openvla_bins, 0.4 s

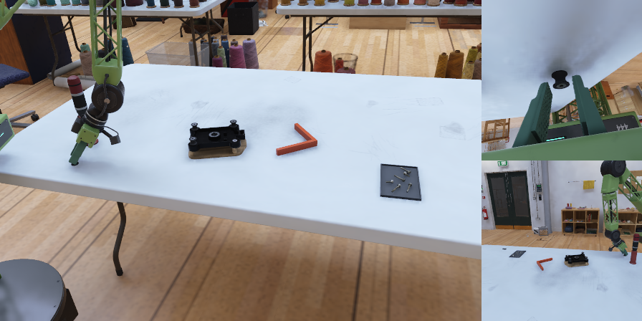R -507 -2 1290, -55 77 32, 21 50 -84, 30. Base. Camera 653, -7 -85 -52

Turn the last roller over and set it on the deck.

128 134 131 128 128 128 74 128 128 128
